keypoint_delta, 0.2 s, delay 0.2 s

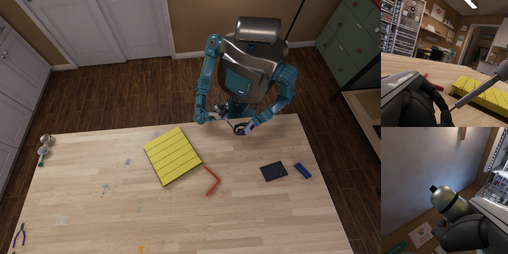R 178 891 591, 79 -37 48, 30 -46 -84, 0, tips 35 64 103, 20 37 68, 5 37 68. L 219 1055 506, -88 45 15, 24 15 96, 0, tips 18 -40 106, 19 -52 107, 7 -45 65. Base. Camera 1157, -5 89 45, 100 6 0

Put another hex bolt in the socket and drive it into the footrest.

R500499500501501500501501500t500501499i501508490m501509490 L500500500t500496498i500503499m500500499
